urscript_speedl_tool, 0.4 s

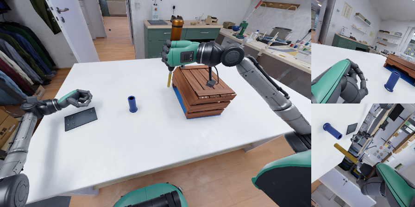R 45 164 423, -40 12 91, -90 15 -41, 0, tips 34 64 102, 20 39 66, 6 38 66, -10 34 62, -22 32 59. L -318 410 383, 91 41 4, -9 29 -95, 0, tips 18 -40 106, 19 -52 108, 6 -45 65, -10 -42 57, -21 -41 52. Base. Head -14 37. Camera 1244, 3 74 68, 100 -4 0

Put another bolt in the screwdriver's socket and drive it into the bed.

speedl(in_tool([-0.032, 0.176, 0.114, 0.11, 0.02, 0.03]), a=5) # right
rq_move(255) # right
set_thumb([0.000, 0.000, 0.000]) # right
set_index([0.000, 0.000, 0.000]) # right
set_middle([0.000, 0.000, 0.000]) # right
set_ring([0.000, 0.000, 0.000]) # right
set_little([0.000, 0.000, 0.000]) # right
speedl(in_tool([0.052, -0.046, 0.049, 0.60, 0.58, -0.40]), a=5) # left
rq_move(254) # left
set_thumb([0.000, 0.002, 0.002]) # left
set_index([0.000, 0.000, 0.000]) # left
set_middle([0.000, 0.000, 0.000]) # left
set_ring([0.000, 0.000, 0.000]) # left
set_little([0.000, 0.000, 0.000]) # left
set_base([0.000, 0.000, 0.000])
set_head([0.00, 0.00])
